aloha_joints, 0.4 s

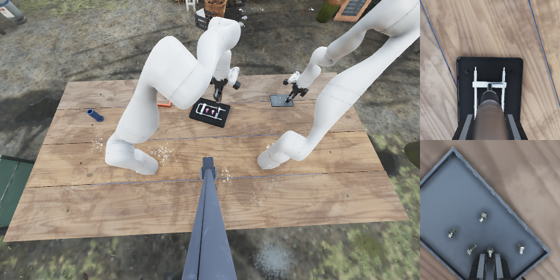R joints -36 43 -9 103 11 35 65, 461 -557 28, 0 0 -100, 70 -71 0, 8. L joints 82 42 56 83 144 -74 -92, 384 -72 193, 0 0 -100, -94 35 0, 34. Camera -104 -3 800, 36 -2 -93, -5 -100 0
[1.427, 0.736, 0.980, 1.453, 2.518, -1.287, -1.609, 0.40, -0.622, 0.751, -0.156, 1.796, 0.187, 0.611, 1.135, 0.09]

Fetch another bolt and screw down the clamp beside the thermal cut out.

[1.424, 0.742, 0.975, 1.460, 2.510, -1.275, -1.603, 0.00, -0.623, 0.756, -0.156, 1.795, 0.188, 0.608, 1.136, 0.06]
